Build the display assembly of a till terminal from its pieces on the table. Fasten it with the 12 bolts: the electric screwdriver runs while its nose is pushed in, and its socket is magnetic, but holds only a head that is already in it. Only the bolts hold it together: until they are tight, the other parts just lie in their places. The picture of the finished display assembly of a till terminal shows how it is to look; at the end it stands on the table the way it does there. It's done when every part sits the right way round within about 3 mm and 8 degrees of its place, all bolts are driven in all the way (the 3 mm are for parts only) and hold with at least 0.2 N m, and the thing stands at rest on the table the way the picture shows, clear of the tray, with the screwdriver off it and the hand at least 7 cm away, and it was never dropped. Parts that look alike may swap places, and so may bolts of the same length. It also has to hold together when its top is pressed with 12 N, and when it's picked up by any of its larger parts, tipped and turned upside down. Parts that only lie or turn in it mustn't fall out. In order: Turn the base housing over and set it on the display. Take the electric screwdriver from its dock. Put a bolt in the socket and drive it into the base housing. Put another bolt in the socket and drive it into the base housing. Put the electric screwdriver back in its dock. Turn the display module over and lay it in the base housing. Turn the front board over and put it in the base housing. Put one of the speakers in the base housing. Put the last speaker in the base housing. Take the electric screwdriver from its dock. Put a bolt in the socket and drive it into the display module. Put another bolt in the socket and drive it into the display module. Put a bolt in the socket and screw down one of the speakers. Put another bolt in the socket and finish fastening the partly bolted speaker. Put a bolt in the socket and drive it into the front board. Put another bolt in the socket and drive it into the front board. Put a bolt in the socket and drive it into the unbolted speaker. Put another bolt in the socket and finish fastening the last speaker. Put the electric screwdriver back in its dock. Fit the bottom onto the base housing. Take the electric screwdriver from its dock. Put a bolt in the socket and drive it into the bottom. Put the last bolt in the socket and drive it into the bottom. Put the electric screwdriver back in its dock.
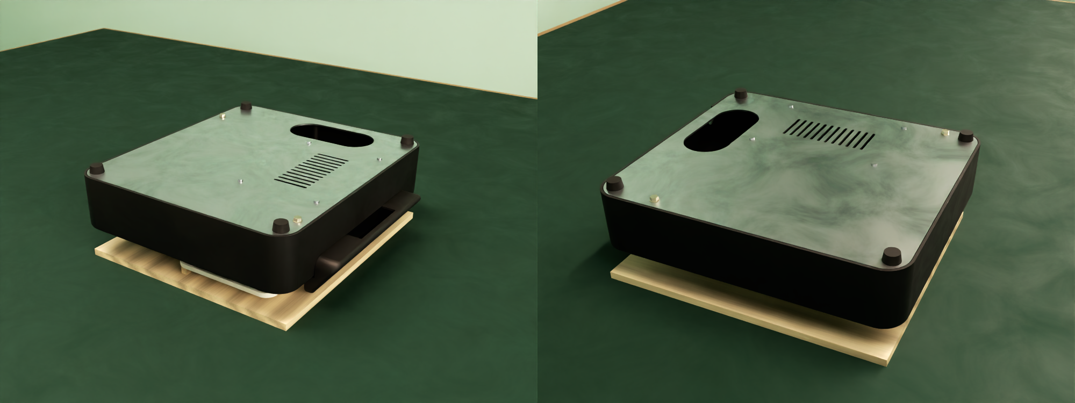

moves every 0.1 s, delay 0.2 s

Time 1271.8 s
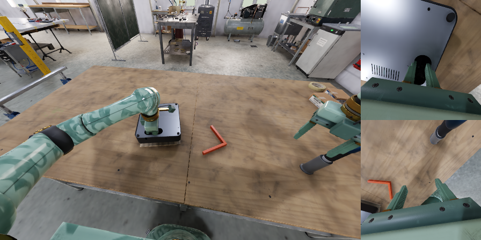C547 R601582297499600500566500425072e636539235 L472618337498599510508510401023e409575298 E508547

L500502498
L501502498499502500500
L502501498
L503501498
hold
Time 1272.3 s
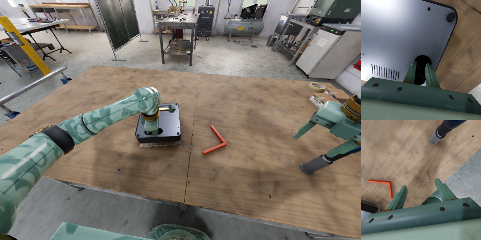C547 R601582297499600500566500425072e636539235 L472618337498600510508510401023e410575299 E508547

L502501498499501500500
L502501498499500500500
L502501498499499500500
L501501498
L500501498499500500500
L500500498499501500500
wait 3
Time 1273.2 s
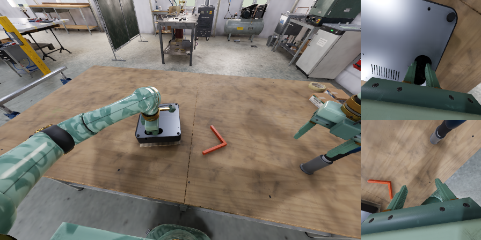C547 R601582297499600500566500425072e636539235 L472618337498600509508509401023e410575299 E508547

hold
Le491469511
hold
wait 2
L500501498500501500490
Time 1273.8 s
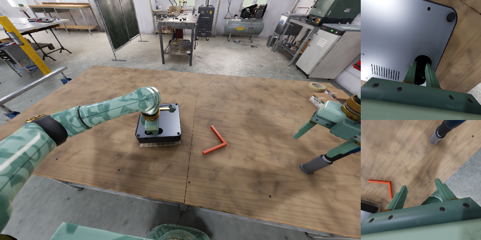C547 R601581297499600500566500425072e637539235 L472618337498600509508509401023e408567302 E508547

L500501498500501500490
L500500499500500500490
L500499500500500500495
hold
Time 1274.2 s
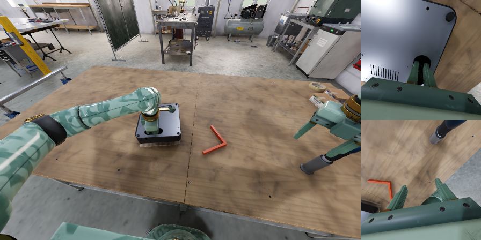C547 R601582297499600500566500425072e636539235 L472618337498600509507509401013e407567302 E508547

hold
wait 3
L500498499
L500494499
L500488500
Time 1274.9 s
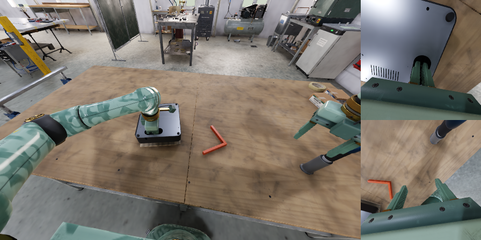C547 R601581297499600500566500425072e636539235 L472618337498600509507509401007e407567302 E508547

L500480500
L500471501
L499466501
L499466500
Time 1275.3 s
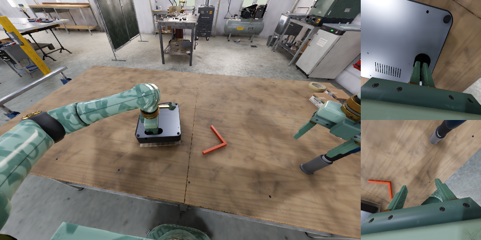C547 R601582297499600500566500425072e636539235 L472613337498600509507509401007e407564303 E508547

L499472499
L500480499
L500489499
hold
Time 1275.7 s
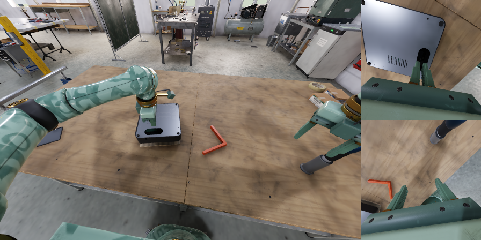C547 R601582297499600500566500425072e636539235 L472600337498600509507509401007e406556305 E508547

L500499500
L500499500
hold
hold
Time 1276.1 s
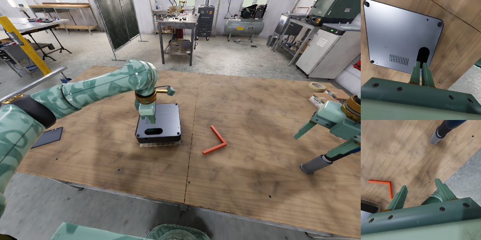C547 R601582297499600500566500425072e636539235 L472597337498600509507509401007e407554305 E508547

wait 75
L500502499
L500507498499500500500
L500515498497501500500
L500524498496501499500
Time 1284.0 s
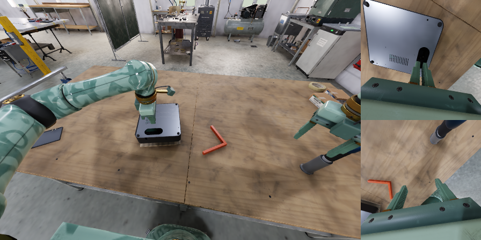C547 R601582297499600500566500425072e636539235 L472598337498600509507509401007e407554305 E508547

L500530498496501499500
L499531498496501499500
L499528499497500499500
L501522499499500499500
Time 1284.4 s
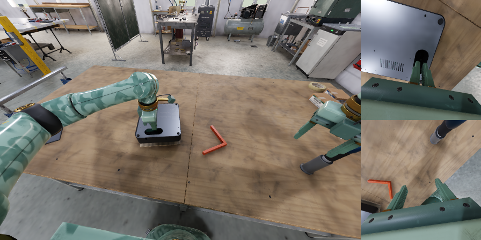C547 R601581297499600500566500425072e636539235 L472609336499600503506503400007e407560304 E508547

L501516499
L500509499
L500504500
L500502500
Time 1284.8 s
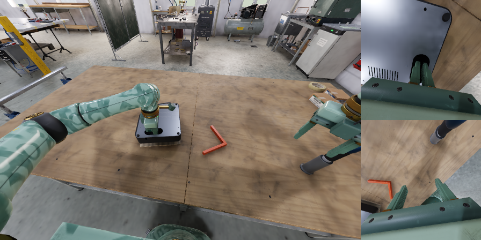C547 R601581297499600500566500425072e636539235 L472617336500600501506501400007e408566302 E508547

hold
hold
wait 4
L499499499500500500533
L499500500
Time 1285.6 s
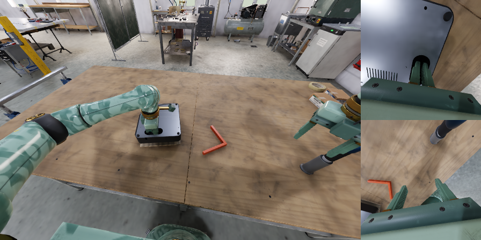C547 R601582297499600500566500425072e636539235 L472618336500600501506501400007e408567302 E508547

hold
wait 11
L500500500501500500500
L500498501503500500500
L500496502506500500500
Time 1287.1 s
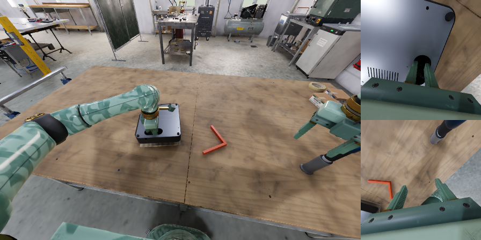C547 R601581297499600500566500425072e636539235 L472618336500600501506501400019e408567302 E508547

L500494503508500500500
L499492504510500500500
L499490506511500500500
L499488510510500501500
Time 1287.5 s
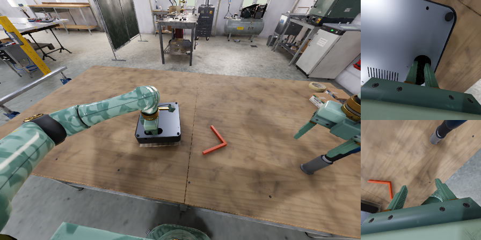C547 R601581297499600500566500425072e636538235 L472618337499600507506507400019e407567301 E508547

L499485515507500501500
L499482521504500500500
L498481525
L498482527
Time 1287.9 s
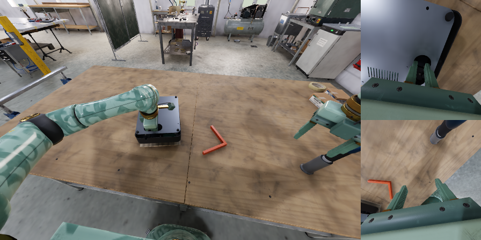C547 R601581297499600500566500425072e636539235 L471614341498598518506518402019e406566301 E508547

L499485524
L499488517
L500492510
hold
